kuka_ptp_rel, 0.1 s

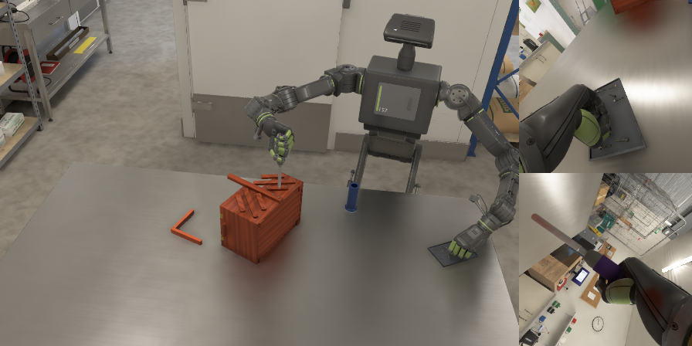R joints 86 39 -51 48 -61 55 38, 743 -287 1170, 98 16 -14, -17 98 -12, 0, tips 35 63 103, 20 36 70, 5 35 69, -9 32 64, -21 38 55. L joints 31 51 -31 79 87 -58 -40, 521 324 758, -1 -13 -99, -75 66 -8, 0, tips 18 -40 104, 19 -54 106, 6 -43 72, -10 -40 64, -21 -39 57. Torso joints 367. Base. Camera 1996 95 2090, -76 -27 -60, -34 94 1

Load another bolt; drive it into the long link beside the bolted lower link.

R: SET_middle({middle_x 0.3, middle_y 0.0, middle_z 1.0})
R: SET_ring({ring_x 0.3, ring_y -0.1, ring_z 0.9})
L: GRIP(0.2)
L: SET_middle({middle_x 0.0, middle_y 0.0, middle_z -1.2})
L: SET_ring({ring_x 0.0, ring_y -0.1, ring_z -1.3})
